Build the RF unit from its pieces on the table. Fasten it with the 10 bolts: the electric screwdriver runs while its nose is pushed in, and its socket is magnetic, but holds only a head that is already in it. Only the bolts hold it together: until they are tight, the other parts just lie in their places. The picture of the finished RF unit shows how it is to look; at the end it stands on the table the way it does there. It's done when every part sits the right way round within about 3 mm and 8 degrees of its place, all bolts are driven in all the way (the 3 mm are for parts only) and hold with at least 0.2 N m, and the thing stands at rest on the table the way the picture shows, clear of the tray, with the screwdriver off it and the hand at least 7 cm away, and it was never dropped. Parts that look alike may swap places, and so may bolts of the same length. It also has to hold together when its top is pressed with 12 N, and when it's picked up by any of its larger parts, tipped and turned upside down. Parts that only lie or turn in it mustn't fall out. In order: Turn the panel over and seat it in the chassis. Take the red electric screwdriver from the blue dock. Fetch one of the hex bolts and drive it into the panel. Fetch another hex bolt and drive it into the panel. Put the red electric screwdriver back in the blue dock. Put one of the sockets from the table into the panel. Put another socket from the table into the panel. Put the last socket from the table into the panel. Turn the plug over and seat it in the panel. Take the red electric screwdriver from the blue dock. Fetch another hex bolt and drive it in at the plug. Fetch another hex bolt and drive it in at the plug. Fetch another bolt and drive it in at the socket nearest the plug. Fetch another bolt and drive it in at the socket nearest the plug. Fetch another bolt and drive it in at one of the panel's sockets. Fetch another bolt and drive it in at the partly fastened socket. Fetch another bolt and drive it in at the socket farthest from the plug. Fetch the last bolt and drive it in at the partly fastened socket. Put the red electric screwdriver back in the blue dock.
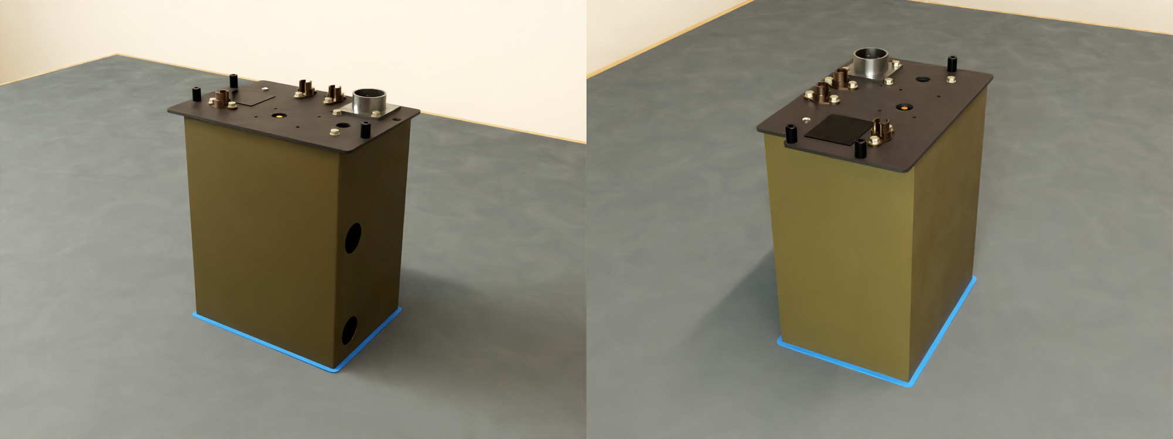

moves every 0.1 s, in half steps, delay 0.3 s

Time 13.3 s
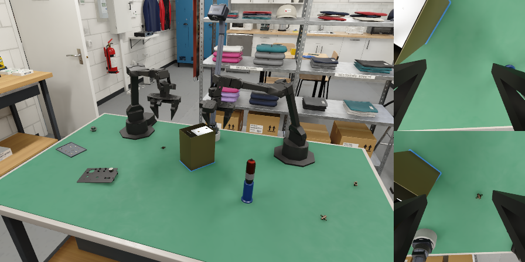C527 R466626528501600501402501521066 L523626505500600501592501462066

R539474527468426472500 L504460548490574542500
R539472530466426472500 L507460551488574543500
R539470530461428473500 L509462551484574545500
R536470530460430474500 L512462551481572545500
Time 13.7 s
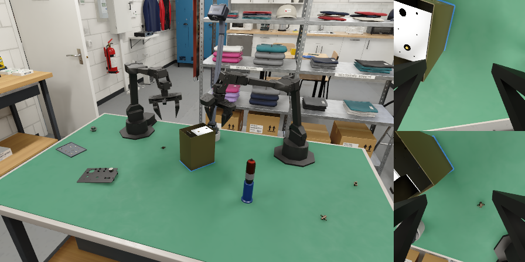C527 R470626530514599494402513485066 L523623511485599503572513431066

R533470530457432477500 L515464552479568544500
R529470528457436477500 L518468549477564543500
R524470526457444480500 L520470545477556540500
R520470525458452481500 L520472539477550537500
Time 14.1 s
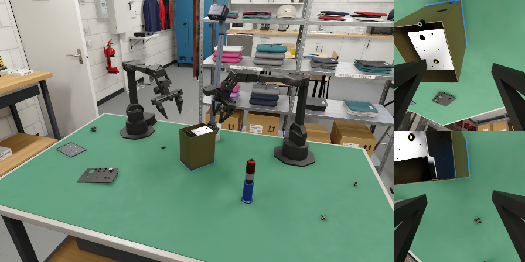C527 R476625534531594485419518445066 L524621517467594505534517408066

R516470523464460485500 L517474533479540533500
R513472520468466486500 L516476529482534530500
R509474519474474489500 L515478525485526525500
R506476516478480491500 L513480520488520519500
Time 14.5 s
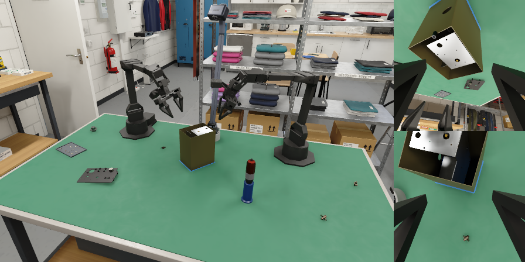C527 R479624537544587478442509419066 L526619523452587507501509400066

R505476512 L509480516491512514500
hold
L503482509497504508500
hold
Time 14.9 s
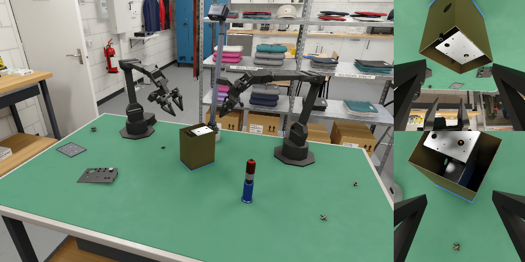C527 R480623539550583475454501411066 L528619526444583508486501401066

hold
L503480506
hold
hold
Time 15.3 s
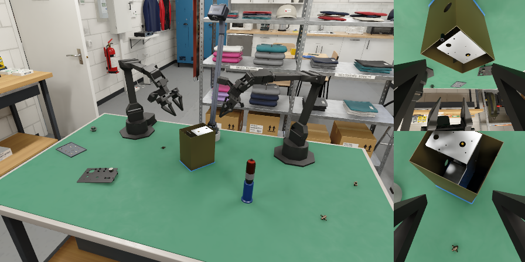C527 R481623539551582474455500411066 L528619526443582508485499401066

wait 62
R496480496494500497500
R483486475496504501500
R464494452497508506500
R442504428497514511500
R424510415499518514500
R411514410499520517500
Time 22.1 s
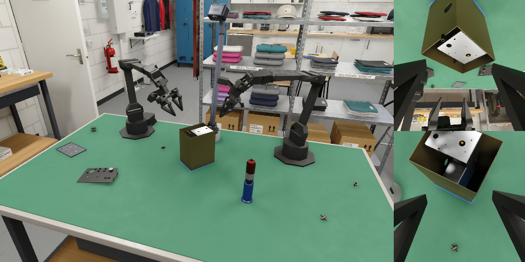C527 R480623539550583474455499411066 L529619526443582508485499401066

R401514411502520517500
R394516413502522517500
R388516418502522517500
R385516424502520517500
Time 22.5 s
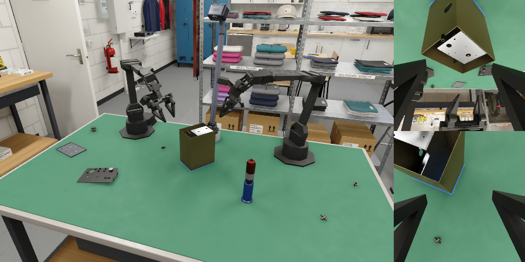C527 R468627527540587472447497415066 L529619526443582508485499401066

R382518429505520517500
R379518437506520516500
R376518443506520516500
R373518449508520514500
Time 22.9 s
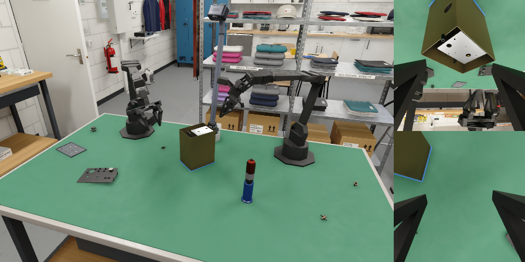C527 R451632515528592471438494422066 L529619526443582508485499401066

R369518456508520514500
R366518461511522515500
R364518468511522515500
R362518475511520515500
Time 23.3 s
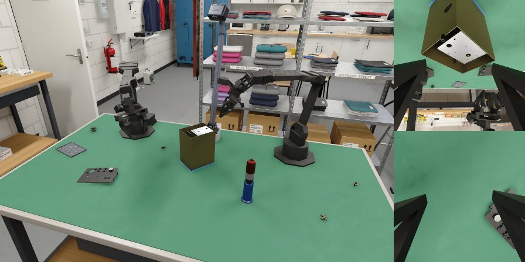C527 R432638507516596475431493428066 L529619526443582508485499401066

R363518482511520512500
R366516488511520512500
R371512494510520510500
R381510496510516510500
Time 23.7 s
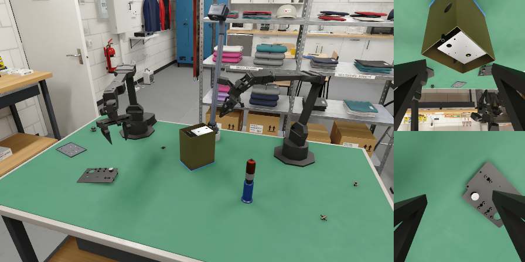C527 R411644503506598482423493436066 L529619526443582508485499401066

R395506499510514507500
R409504502508512506500
R426500503504510504500
R442498502501508504500
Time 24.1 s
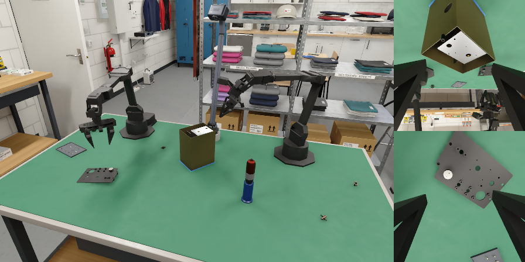C527 R391648503500600490417494444066 L529619526443582508485499401066

R459494500500506503500
hold
R485486495
R492484494
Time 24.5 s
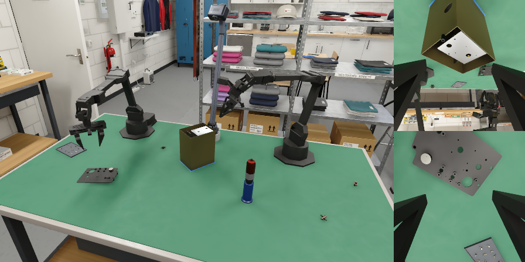C527 R380651504497600496414495449066 L529619526443582508485499401066

hold
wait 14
R500492494496500501472
R516508494496500498500
R534528493496502496500
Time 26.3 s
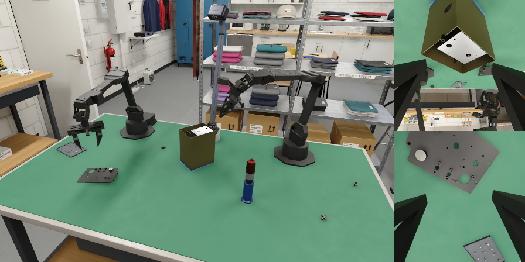C527 R378652504497600497414496449066 L529619526443582508485499401066

R553548489496502493500
R567560487496502493500
R574568489496502493500
R575568493496504493500
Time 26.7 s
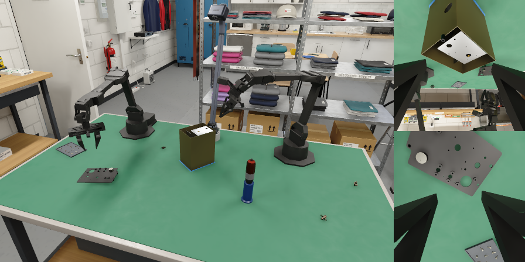C527 R380655504498600496413497450040 L529619526443582508485499401066

R571564497497504491500
R561558501497504491500
R549552503
R535544503
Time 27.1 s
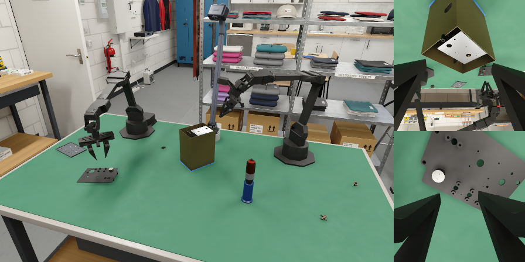C527 R391666503502600495412500452038 L529619526443582508485499401066

R523536501497500497500
R514524498
R506512497
hold
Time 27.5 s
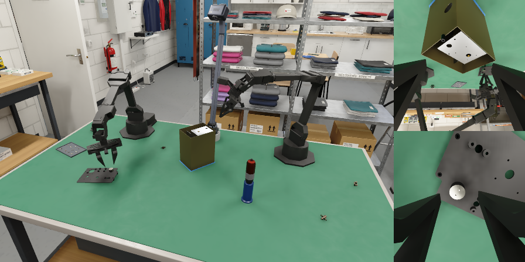C527 R398675504505600495412502453038 L529619526443582508485499401066

R503496497
hold
hold
hold
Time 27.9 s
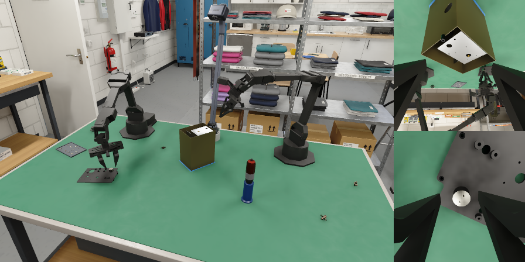C527 R399678504506600495412503453038 L529619526443582508485499401066

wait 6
R502498496
R499510499
R496518498499500501500
R494520500
R493514498
hold
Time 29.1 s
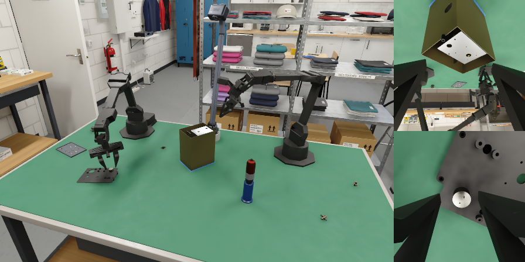C527 R399680504506600495412503453038 L529619526443582508485499401066

hold
hold
hold
hold
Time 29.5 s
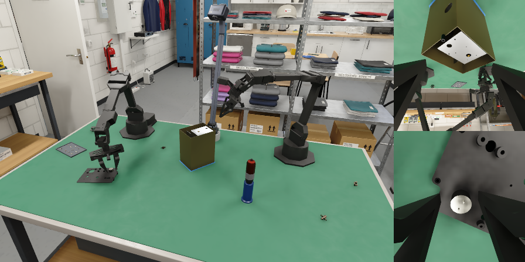C527 R399683505506600496412503453038 L529619526443582508485499401066

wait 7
R494494497497500500462
hold
hold
hold
hold
hold
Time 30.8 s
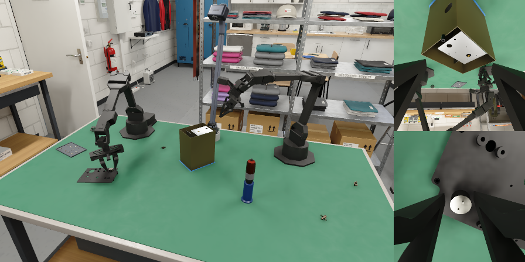C527 R399683505506600496412503453024 L529619526443582508485499401066

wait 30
R497490497 L499478501498502507460
R497462491493500501500 L488470492490510510460
R496428484490502501500 L474460481480518513463
R496396484 L453442467465530519500
R499364482487500501500 L439426455454540524500
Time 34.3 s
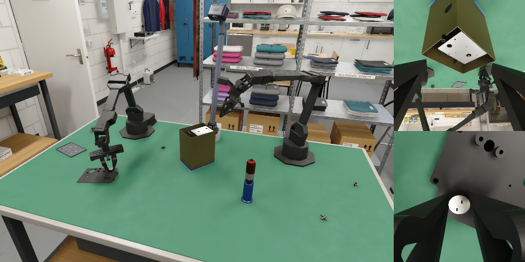C527 R398683505506600495412503453019 L529619526443582508484499401061

R517346474479486501500 L428412449442548526500
R539342469475470499500 L423406443435552527500
R568348461466452496500 L421404442430554527500
R592356455461442496500 L424404442427554527500
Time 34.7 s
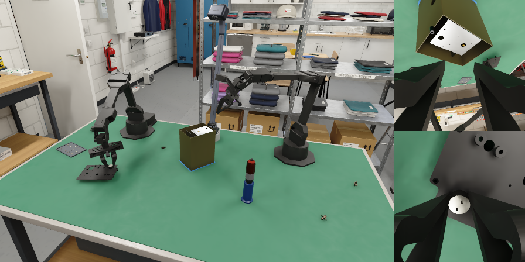C527 R399677505506600497412504453019 L524615524440580506470484406025

R604364456456436494500 L429404444424550524500
R605368460455436495500 L433404442423548523500
R605368466455436495500 L437404447423546520500
R603366473453436497500 L441406445423544520500
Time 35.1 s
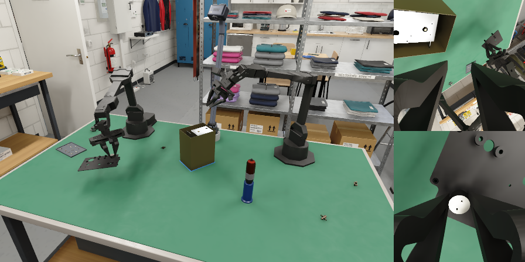C527 R406660502509599490423501436019 L512604516432573499447449432024

R604364480452436495500 L450412449427540519500
R607362486452436495500 L458418452433534516500
R608358493451436494500 L466426458441528513500
R606358500449438495500 L473436462449522512500
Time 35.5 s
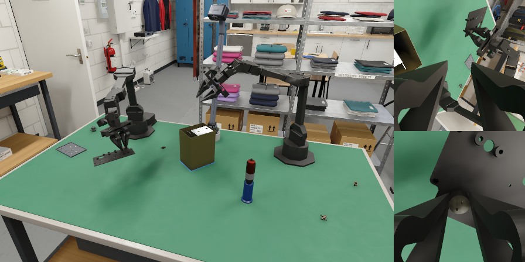C527 R421648497518596478450490414019 L501593508424564491439424477024

R606354508449438495500 L480444470459516511500
R604354515449440495500 L485450475466512510500
R602354522448440494500 L492458483
R598354529448442494500
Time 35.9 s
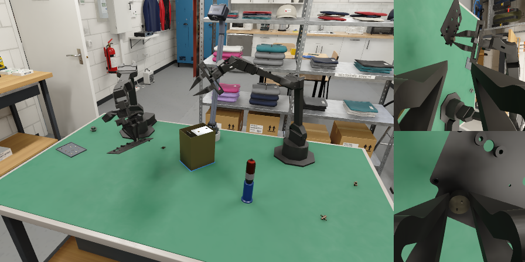C527 R437635496529591470483474405019 L495585502419557485441420515024

R591358533449446492500 L503468492493500507500
R581364537452452493500
R569374537458460493500
R558384536461466493500
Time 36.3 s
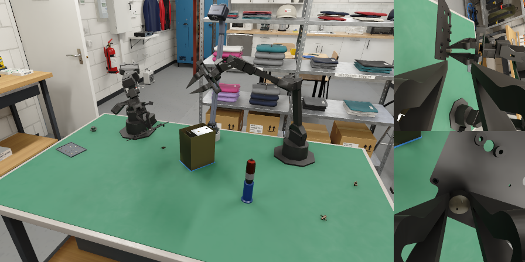C527 R453622499540584464514455412019 L492583500417554483444422529024

R546396531465474492500
R536406527471478492500
R525418521476486492500
hold
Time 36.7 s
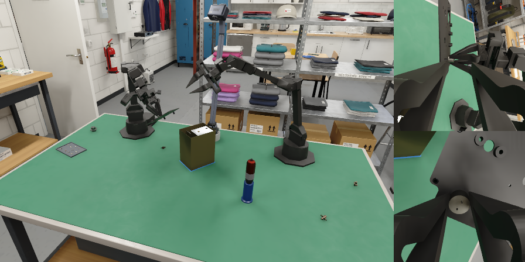C527 R464611503550578462534442426019 L492583500417553482444423529024

hold
R504438513
hold
hold
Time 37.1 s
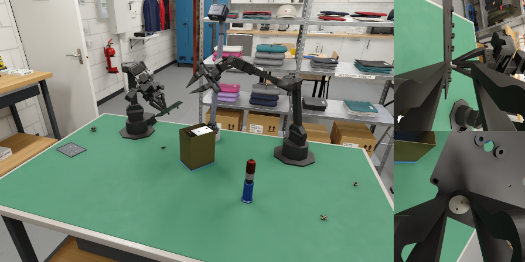C527 R468606505554575461539437433019 L492583500417553482444423529024

hold
hold
hold
hold
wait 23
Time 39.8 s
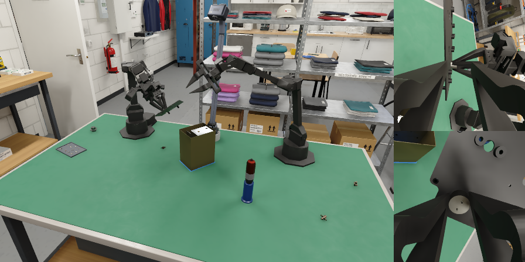C527 R468606505554574461540436434019 L492582500417553482444423529024

hold
L502486493498500507500
L495506488501500507500
L486526483504500507500
L480540478504500507500
L471532481504500507500
L464518487503500509500
L465504494
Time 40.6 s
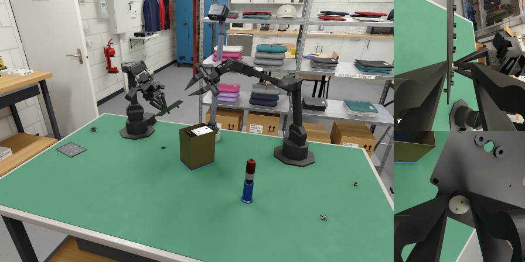C527 R468606505554574461540436434019 L490586499416552483445421529024

L469492496
L479478501
L487474504
hold
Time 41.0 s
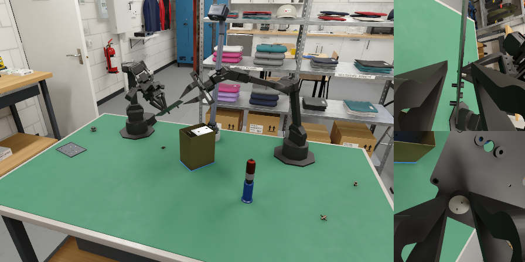C527 R468606505554574461540436434019 L485593496416552485446421527024

hold
hold
hold
hold
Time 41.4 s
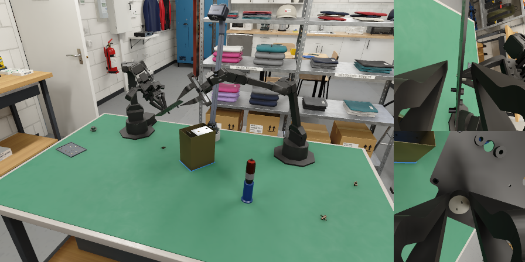C527 R468606505554574461540436434019 L483594496416552484446420527024

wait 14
L500468506498500507476
hold
hold
L501470507
hold
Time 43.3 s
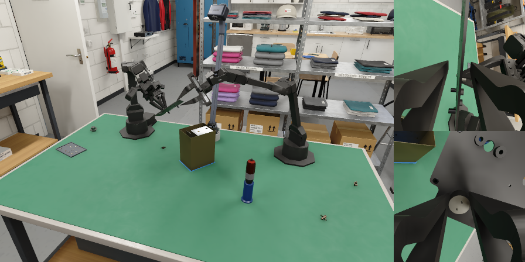C527 R468606505554574461540436434019 L482594495416552484446420527018

hold
hold
hold
hold
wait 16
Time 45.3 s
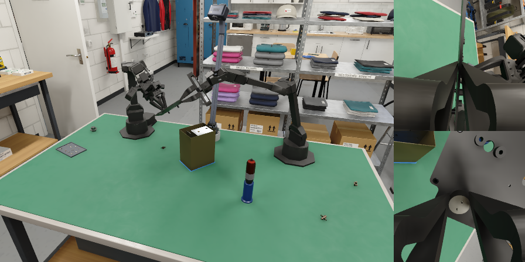C527 R468605505554574461540436434019 L482594495416552484446420527002

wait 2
R501446510486500494522
R501454510489500494500 L504466507
R500464508490500495500 L505460506498500510500
R501474507 L508452506497500511500
hold
R501474510494498497500
hold
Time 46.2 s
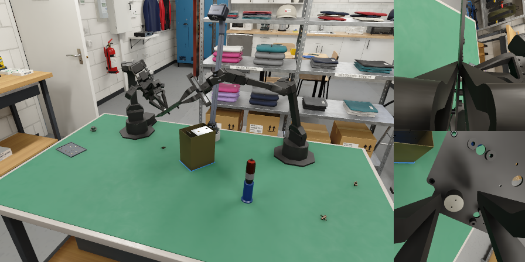C527 R468604505555573460539435435040 L482595495416553485445421527002

hold
hold
R501472507
hold
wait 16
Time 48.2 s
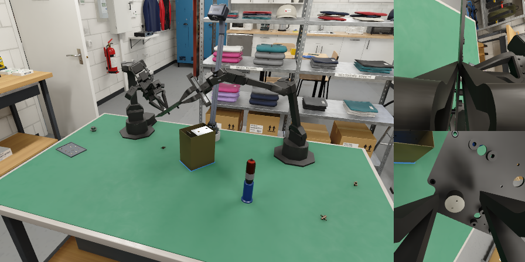C527 R468604506555573460539435435041 L482595495416553485445421527002

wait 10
R495468510
R482452516494502497500
R467434523494506497483 L507454502498500513500
R450418525493516495500 L505466487502500511500
R446416518492530494500 L503482468510500510500
R456438500490550493500 L505500444522498509500
R472460482488566487500 L506516424535494511500
R488474473482572481500 L507518417549488515500
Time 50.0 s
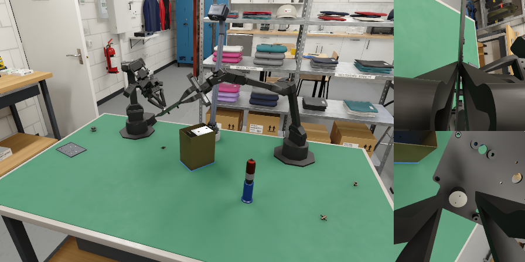C527 R465602508554574460538436433027 L482595496416552485446420526002

R500472473475570476500 L507514422559482519500
R506460478468560472500 L505508438564480522500
R509448483466548469500 L502500452566480524500
R513444493466536469500 L501496463566482524500
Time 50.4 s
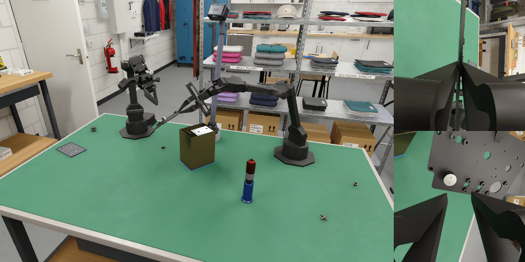C527 R459598505541571443511434425024 L482603487416554493446417511002

R515446502468526472500 L500490467561482522500
R518450508473516476500 L501482472556484522500
R517454509478508482500 L502476473550486522500
R510460510485504487500 L502474476542488521500
